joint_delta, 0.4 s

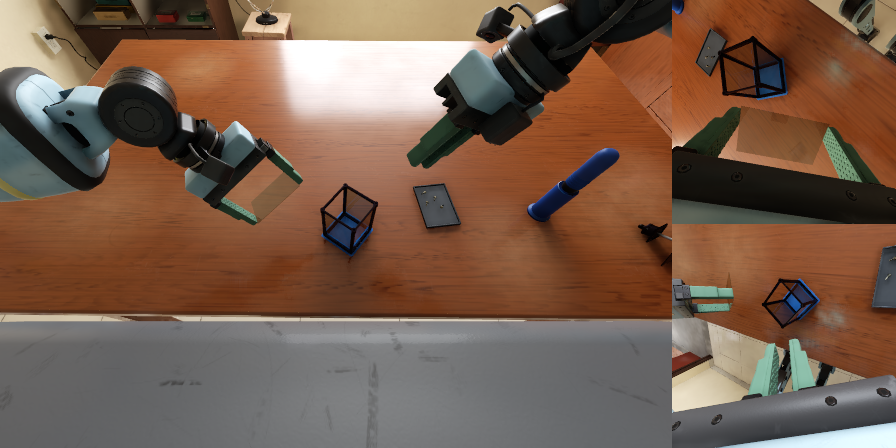R joints 143 49 -106 117 -61 59 43, 443 -117 1011, -1 49 -87, 30 -83 -47, 15. L joints 105 50 -81 116 96 -63 -90, 454 110 903, 0 -53 -85, -46 75 -47, 99. Torso joints 389. Base. Head 0 60. Camera 187 0 1275, 50 0 -87, 0 -100 0

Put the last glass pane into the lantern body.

R427446510471529342621500 L460505547532536576262486 T503 B500500500 E499499
